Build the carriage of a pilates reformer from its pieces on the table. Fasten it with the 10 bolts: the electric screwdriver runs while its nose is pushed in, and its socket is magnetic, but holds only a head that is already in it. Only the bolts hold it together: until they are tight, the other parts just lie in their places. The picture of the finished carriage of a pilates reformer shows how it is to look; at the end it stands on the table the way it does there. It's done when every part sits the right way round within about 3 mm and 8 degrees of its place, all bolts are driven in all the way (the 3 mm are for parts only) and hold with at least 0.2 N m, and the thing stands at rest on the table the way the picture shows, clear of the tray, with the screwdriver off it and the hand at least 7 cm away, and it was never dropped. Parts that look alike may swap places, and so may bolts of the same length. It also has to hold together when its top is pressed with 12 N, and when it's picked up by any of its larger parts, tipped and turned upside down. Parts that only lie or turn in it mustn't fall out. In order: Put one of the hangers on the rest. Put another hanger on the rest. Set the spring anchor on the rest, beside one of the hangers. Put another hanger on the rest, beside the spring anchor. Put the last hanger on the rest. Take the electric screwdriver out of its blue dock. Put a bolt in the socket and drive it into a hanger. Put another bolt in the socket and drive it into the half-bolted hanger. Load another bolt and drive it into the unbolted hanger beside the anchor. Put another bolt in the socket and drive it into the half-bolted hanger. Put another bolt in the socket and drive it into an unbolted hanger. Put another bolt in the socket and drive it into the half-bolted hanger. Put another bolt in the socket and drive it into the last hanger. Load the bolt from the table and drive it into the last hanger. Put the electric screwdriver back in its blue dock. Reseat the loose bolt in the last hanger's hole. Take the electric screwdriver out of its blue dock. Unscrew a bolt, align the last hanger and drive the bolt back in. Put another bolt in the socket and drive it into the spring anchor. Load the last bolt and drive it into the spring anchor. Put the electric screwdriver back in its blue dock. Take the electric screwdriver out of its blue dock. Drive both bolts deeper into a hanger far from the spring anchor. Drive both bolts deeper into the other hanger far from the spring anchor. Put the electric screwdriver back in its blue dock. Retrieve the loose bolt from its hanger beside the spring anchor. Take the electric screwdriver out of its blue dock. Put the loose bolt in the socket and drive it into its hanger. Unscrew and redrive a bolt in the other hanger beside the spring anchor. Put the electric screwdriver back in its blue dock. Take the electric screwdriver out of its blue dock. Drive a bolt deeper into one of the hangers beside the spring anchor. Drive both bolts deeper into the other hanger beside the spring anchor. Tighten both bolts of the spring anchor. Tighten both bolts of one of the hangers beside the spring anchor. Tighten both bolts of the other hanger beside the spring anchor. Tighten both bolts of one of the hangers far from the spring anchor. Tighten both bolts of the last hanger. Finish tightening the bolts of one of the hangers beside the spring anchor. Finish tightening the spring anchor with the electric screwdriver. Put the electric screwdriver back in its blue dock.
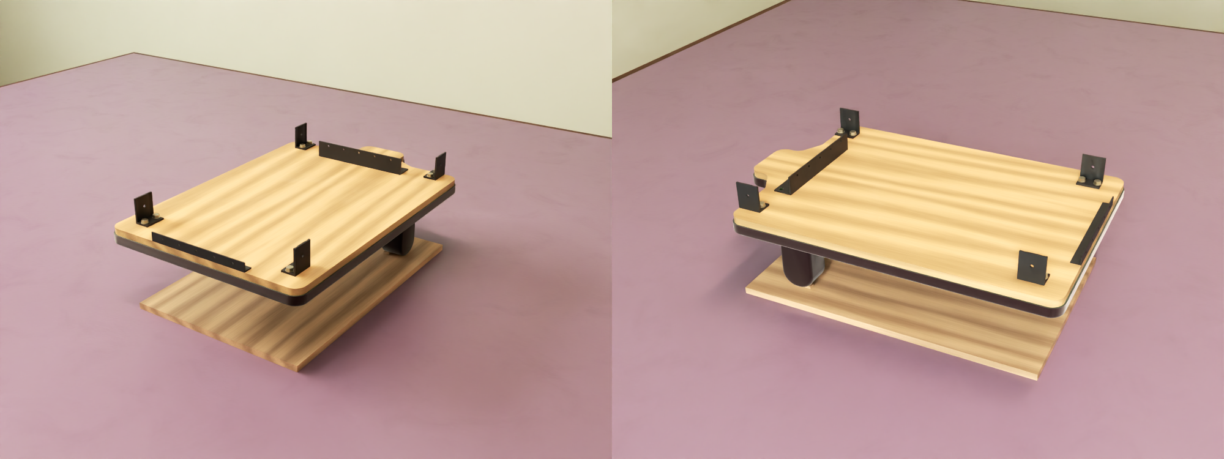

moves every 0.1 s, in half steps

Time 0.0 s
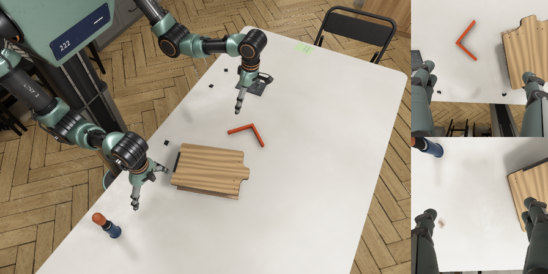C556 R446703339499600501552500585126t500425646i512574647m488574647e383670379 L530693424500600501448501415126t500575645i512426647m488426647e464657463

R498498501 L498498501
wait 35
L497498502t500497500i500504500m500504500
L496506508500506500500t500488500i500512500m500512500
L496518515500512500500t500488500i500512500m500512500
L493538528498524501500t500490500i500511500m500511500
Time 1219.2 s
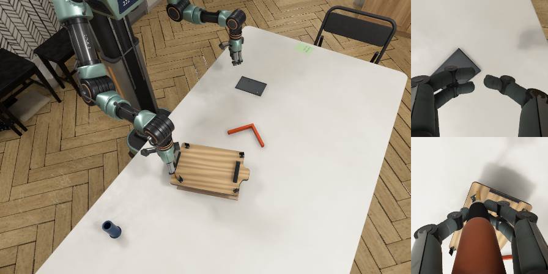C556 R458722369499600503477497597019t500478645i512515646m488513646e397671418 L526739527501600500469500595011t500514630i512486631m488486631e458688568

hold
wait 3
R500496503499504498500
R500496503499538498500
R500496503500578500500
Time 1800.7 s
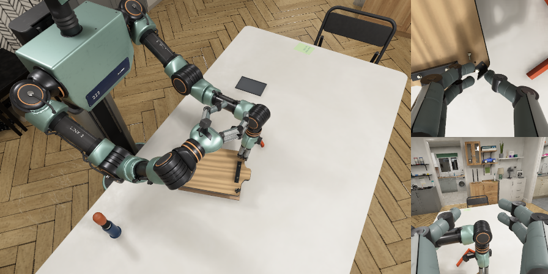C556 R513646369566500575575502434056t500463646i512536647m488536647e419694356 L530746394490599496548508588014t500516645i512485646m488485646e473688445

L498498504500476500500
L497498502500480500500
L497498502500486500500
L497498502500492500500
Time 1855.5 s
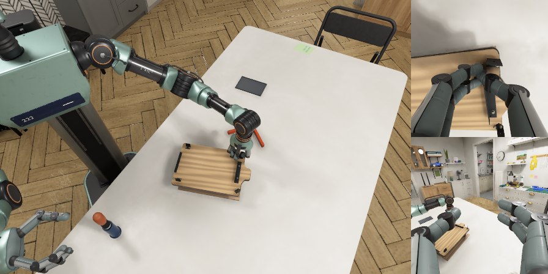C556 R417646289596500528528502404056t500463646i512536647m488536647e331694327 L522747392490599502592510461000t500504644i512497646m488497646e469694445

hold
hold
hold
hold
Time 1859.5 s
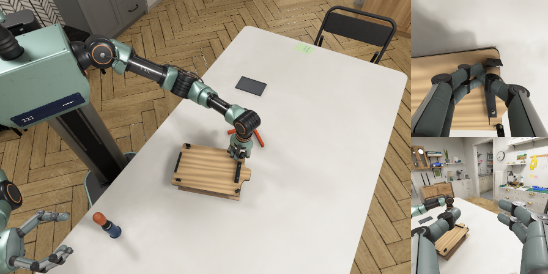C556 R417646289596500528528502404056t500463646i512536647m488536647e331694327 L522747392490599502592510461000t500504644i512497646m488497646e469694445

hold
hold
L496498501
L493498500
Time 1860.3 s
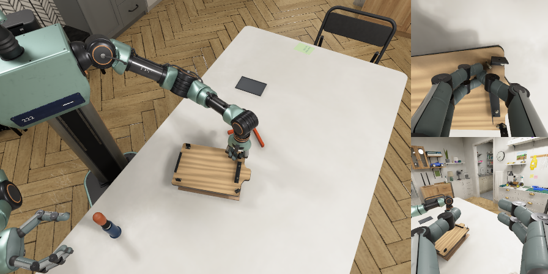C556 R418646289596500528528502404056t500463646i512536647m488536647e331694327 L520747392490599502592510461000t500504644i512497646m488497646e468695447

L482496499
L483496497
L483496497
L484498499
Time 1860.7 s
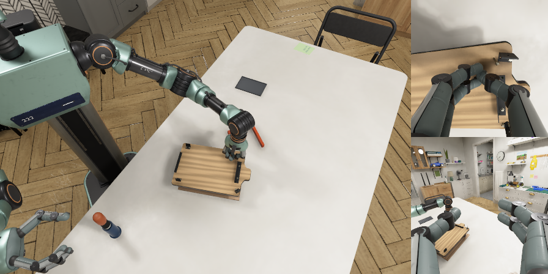C556 R417646289596500528528502404056t500463646i512536647m488536647e331694327 L517747391490599502592510461000t500504644i512497646m488497646e468695448

L484498499
L484498499
L484498499
L483498500
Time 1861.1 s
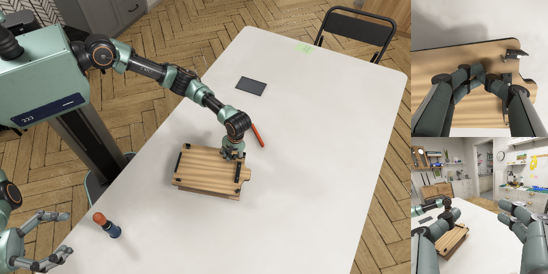C556 R417646289596500528528502404056t500463646i512536647m488536647e331694327 L514747391490599502592510461000t500504644i512497646m488497646e467696450

L483498500
L484496499
L484496499
L488498501
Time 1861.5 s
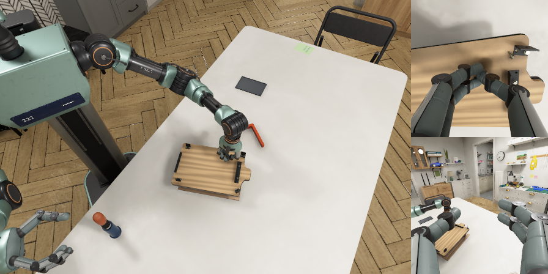C556 R417646289596500528528502404056t500463646i512536647m488536647e331694327 L511747391490599501592510461000t500504644i512497646m488497646e467696451

L491498502
hold
L496496501
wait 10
L498494501
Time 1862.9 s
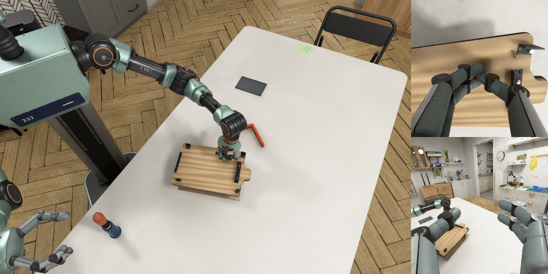C556 R417646289596500528528502404056t500463646i512536647m488536647e331694327 L510747391490599501592510461000t500504644i512497646m488497646e466696452

L498484501
L501470502
L500458503
L500450503
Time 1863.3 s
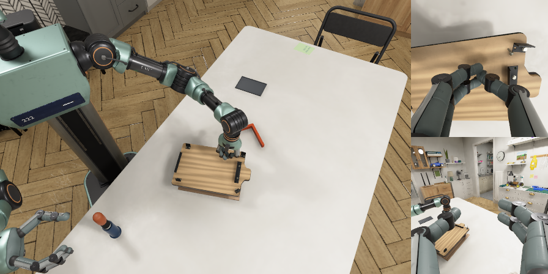C556 R418646289596500528528502404056t500463646i512536647m488536647e331694327 L511743391490599501592510462000t500504644i512497646m488497646e468694452

L497454502
L497462502
L497476502
hold
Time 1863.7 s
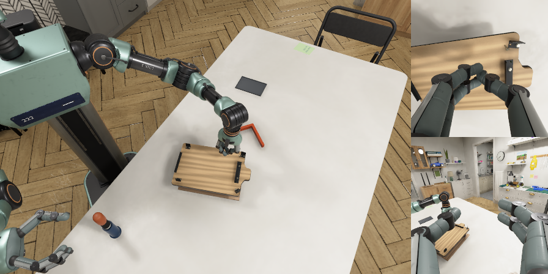C556 R417646289596500528528502404056t500463646i512536647m488536647e331694327 L511735391490599501592510461000t500504644i512497646m488497646e470691453

hold
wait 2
L496496501
Lt500503500i500498500m500497500
Lt500510501i500490501m500490501
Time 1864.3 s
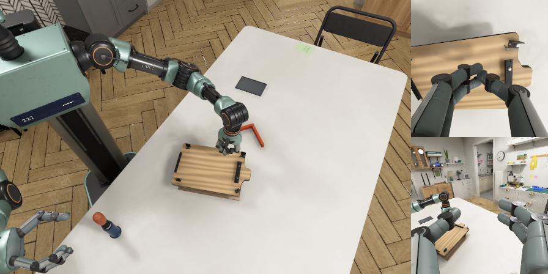C556 R417646289596500528528502404056t500463646i512536647m488536647e331694327 L511735391490599501592510461000t500506644i512496646m488496646e470691453

Lt500515501i500485501m500485501
Lt500514501i500485501m500486501
hold
hold
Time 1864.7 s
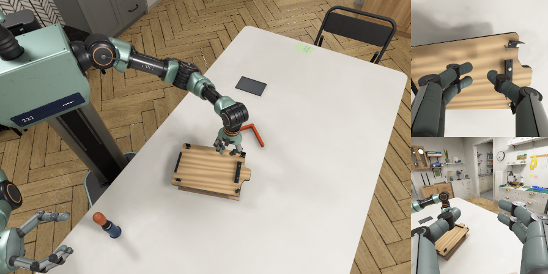C556 R417646289596500528528502404056t500463646i512536647m488536647e331694327 L511735391490599501592510461023t500521646i512481647m488481647e470691453

Lt500501500
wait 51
L500498503t500503500i500497500m500496500
L506502505t500510500i500490500m500490500
L517504510502500499500
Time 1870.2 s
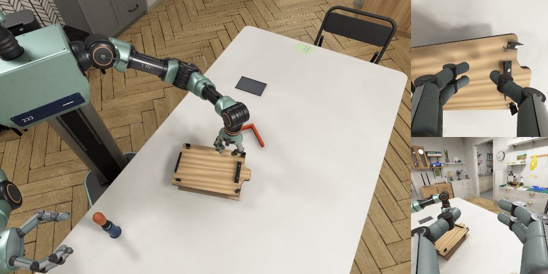C556 R417646289596500528528502404056t500463646i512536647m488536647e331694327 L512736391490599502592510462035t500527646i512474647m488475647e470691453

L530510513
L536514515503500498500
L531520512
L519526509
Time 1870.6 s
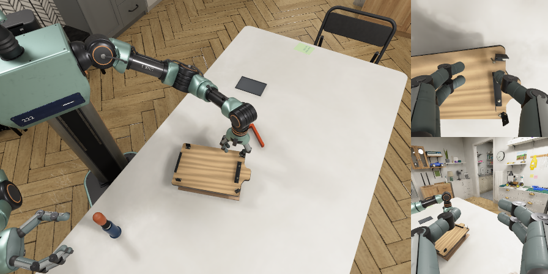C556 R418646289596500528528502404056t500463646i512536647m488536647e331694327 L519739394490599503592510462044t500531646i512470647m488470647e470691450

L508528504500500497500
L501526502
L498520501
L496514501
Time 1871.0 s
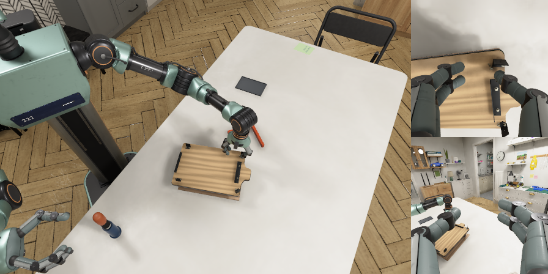C556 R417646289596500528528502404056t500463646i512536647m488536647e331694327 L520745394491600504592509462044t500531646i512470647m488470647e469693449

L497508502
L497504502
hold
hold
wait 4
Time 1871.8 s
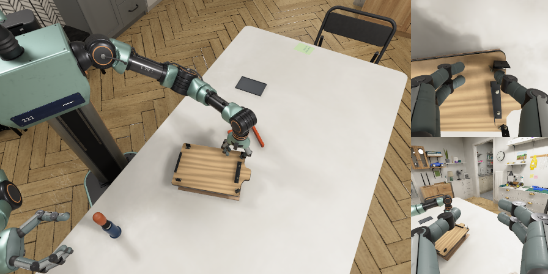C556 R417646289596500528528502404056t500463646i512536647m488536647e331694327 L520746394491600504592509462044t500531646i512470647m488470647e469694449

hold
L498498501
L498500501
L497500500
L497500500
hold
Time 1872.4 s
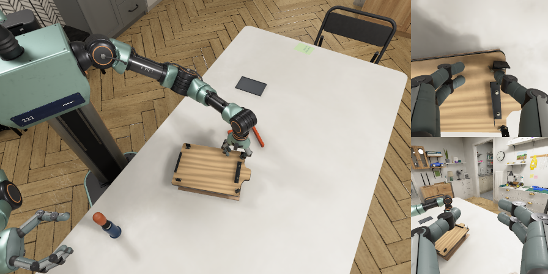C556 R417646289596500528528502404056t500463646i512536647m488536647e331694327 L520747394491600504592509462044t500531646i512470647m488470647e469694449

hold
hold
hold
hold
hold
hold
L497498502
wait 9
L497498502
L495498504
L494496505
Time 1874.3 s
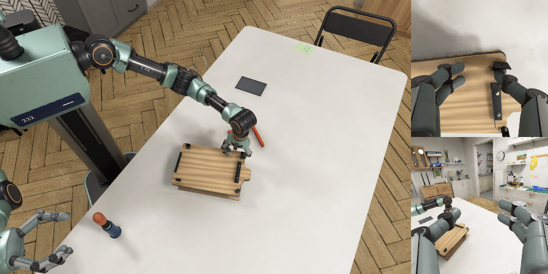C556 R417646289596500528528502404056t500463646i512536647m488536647e331694327 L519747394491600503592509462044t500531646i512470647m488470647e468694449

L492496506
L492496506
L491498504
L491498504
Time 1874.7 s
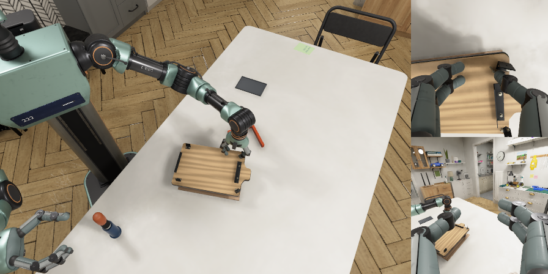C556 R417646289596500528528502404056t500463646i512536647m488536647e331694327 L518747395492600503592509462044t500531646i512470647m488470647e468694451

L491498504
L491496504
L490496503
L490498503
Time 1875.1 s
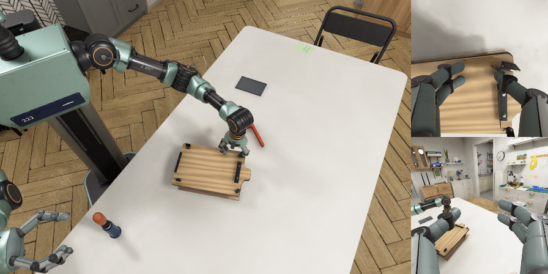C556 R417646289596500528528502404056t500463646i512536647m488536647e331694327 L517747396492600503592509462044t500531646i512470647m488470647e468694453

L490498503
L491496504
L490496503
L490496503
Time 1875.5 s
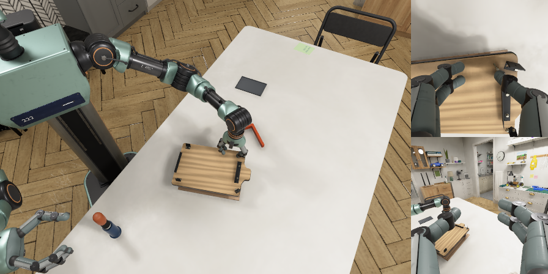C556 R417646289596500528528502404056t500463646i512536647m488536647e331694327 L515747396491600503592509462044t500531646i512470647m488470647e468693454

L491498504
L494498505
L494498502
L496496501
hold
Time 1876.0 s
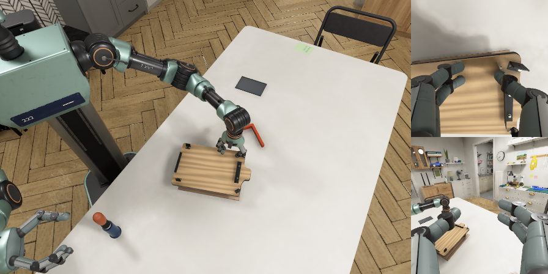C556 R417646289596500528528502404056t500463646i512536647m488536647e331694327 L514747396491600504592509462044t500531646i512470647m488470647e468693455

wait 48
L498494501
L496488501
L496478501
L496468501500498500500
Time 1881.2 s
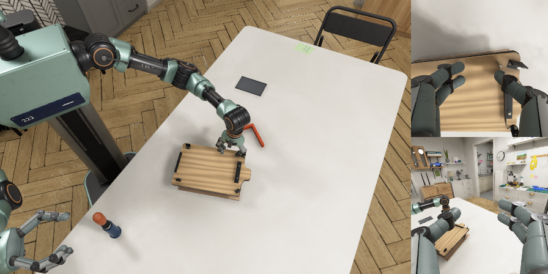C556 R418646289596500528528502404056t500463646i512536647m488536647e331694327 L514745396491600503592509462044t500531646i512470647m488470647e469692456

L500466500500488503500
L503468500498472507500
L507476500496452508500
L509484498494436512500
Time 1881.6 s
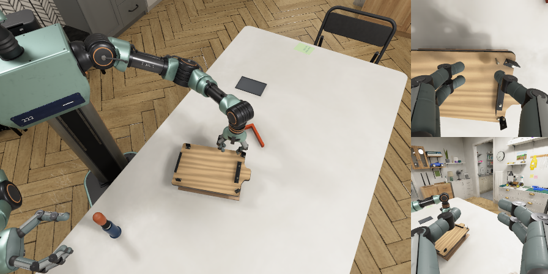C556 R417646289596500528528502404056t500463646i512536647m488536647e331694327 L515739396488599500597512479044t500531646i512470647m488470647e471689456

L510490497493426515500
L510492497493420515500
L510492497493420515500
L509494498493420515500
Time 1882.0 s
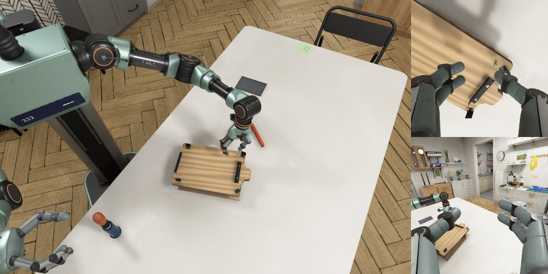C556 R418646289596500528528502404056t500463646i512536647m488536647e331694327 L517738394481597487592522532044t500531646i512470647m488470647e472685458

L509492498493422515500
L507492500493422515500
L507494500492424513500
L506496498494428512500
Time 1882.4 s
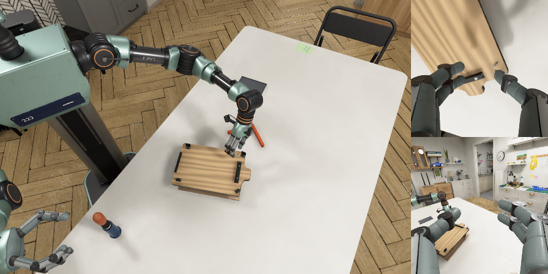C556 R418646289596500528528502404056t500463646i512536647m488536647e331694327 L520737393483594472560533573044t500531646i512470647m488470647e473679465

L505500496496442511500
L503508498496460508500
L500512497498480504500
L499510498498492501500
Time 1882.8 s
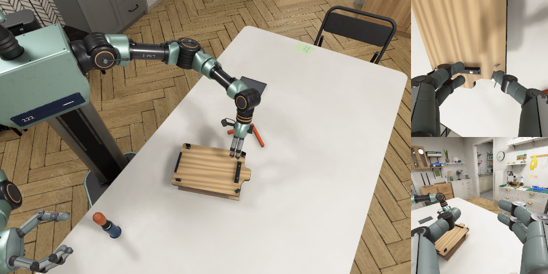C556 R417646289596500528528502404056t500463646i512536647m488536647e331694327 L521739392487593465533537587044t500531646i512470647m488470647e473677469

L497504500
hold
L497498502
hold
hold
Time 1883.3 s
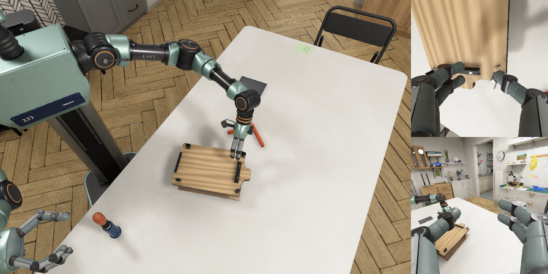C556 R417646289596500528528502404056t500463646i512536647m488536647e331694327 L521740392487593464532538587044t500531646i512470647m488470647e473677468

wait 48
L497500502
L497504502
L496510501
L496512501
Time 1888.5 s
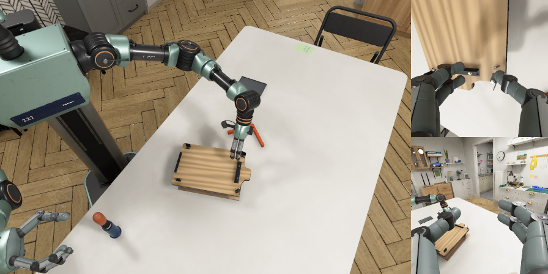C556 R417646289596500528528502404056t500463646i512536647m488536647e331694327 L521741392487593464532538587044t500531646i512470647m488470647e472679468

L496512501
L497510500
L497506500
L498504501
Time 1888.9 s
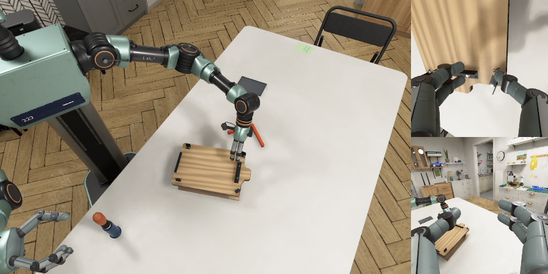C556 R417646289596500528528502404056t500463646i512536647m488536647e331694327 L521744392487593464532538587044t500531646i512470647m488470647e472681467

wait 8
L496498501
hold
hold
L497498502
hold
hold
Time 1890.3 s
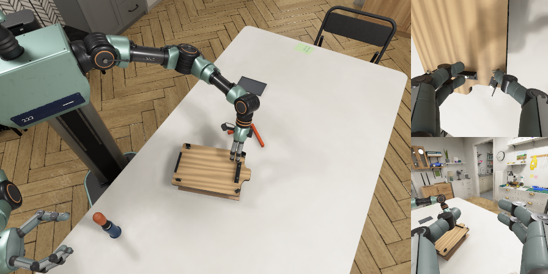C556 R417646289596500528528502404056t500463646i512536647m488536647e331694327 L521745392487593464532538587044t500531646i512470647m488470647e471681467

hold
hold
hold
hold
L497498502
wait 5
L497498500
hold
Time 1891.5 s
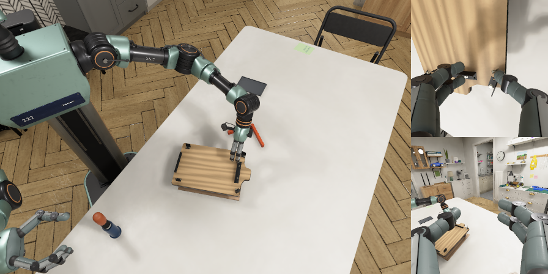C556 R417646289596500528528502404056t500463646i512536647m488536647e331694327 L521745392487593464532538587044t500531646i512470647m488470647e471681467

hold
L497498502
hold
hold
L497496500
